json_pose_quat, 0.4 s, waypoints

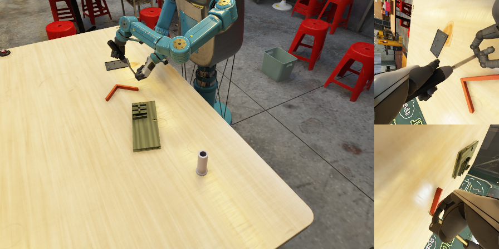R 502 18 49, 63 -63 -46, 59 77 -25, 0, tips 18 39 106, 20 49 107, 7 45 65. L 602 24 162, 55 30 -78, -7 95 32, 0, tips 66 -96 78, 21 -34 77, 5 -32 68. Base. Camera 839 1181 833, -36 -61 -71, -87 50 1
{"right": {"position": [0.502, 0.018, 0.049], "rotation": [0.449, 0.212, 0.827, -0.264], "gripper": 0.000, "thumb": [0.018, 0.039, 0.106], "index": [0.020, 0.049, 0.107], "middle": [0.007, 0.045, 0.065]}, "left": {"position": [0.602, 0.024, 0.162], "rotation": [0.287, 0.015, 0.944, 0.163], "gripper": 0.000, "thumb": [0.066, -0.096, 0.078], "index": [0.021, -0.034, 0.077], "middle": [0.005, -0.032, 0.068]}, "base": [0.000, 0.000, 0.000]}

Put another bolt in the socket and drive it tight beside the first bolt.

{"right": {"position": [0.501, 0.018, 0.048], "rotation": [0.446, 0.215, 0.828, -0.263], "thumb": [0.019, 0.043, 0.104], "index": [0.020, 0.047, 0.105], "middle": [0.006, 0.045, 0.064]}, "left": {"position": [0.596, 0.034, 0.166], "rotation": [0.272, -0.087, 0.925, 0.251], "thumb": [0.065, -0.096, 0.080], "index": [0.021, -0.035, 0.071], "middle": [0.006, -0.036, 0.059]}}
